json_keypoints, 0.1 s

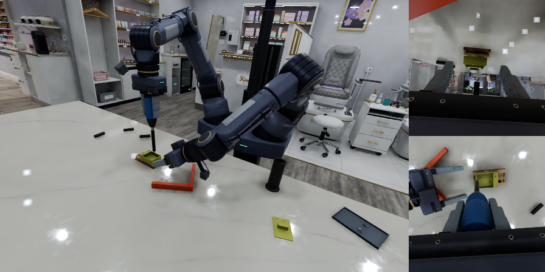R 533 -168 969, 0 5 -100, -5 -100 -5, 37. L 531 -111 808, -4 -83 -55, 100 -5 0, 74. Base. Camera 979 290 1192, -79 -44 -43, -52 85 8
{"right": {"points": [532.5, -174.2, 1088.4, 534.1, -139.5, 970.0, 531.2, -196.7, 967.1]}, "left": {"points": [536.1, -10.9, 874.2, 577.8, -113.4, 808.2, 484.1, -108.7, 808.5]}, "base": [0.0, 0.0, 0.000]}

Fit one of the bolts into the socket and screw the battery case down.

{"right": {"points": [532.5, -167.9, 1068.7, 533.3, -158.1, 948.7, 532.3, -178.0, 948.8]}, "left": {"points": [533.1, -47.8, 866.6, 575.4, -148.3, 798.1, 481.7, -143.6, 797.5]}, "base": [0.0, -0.1, 0.000]}
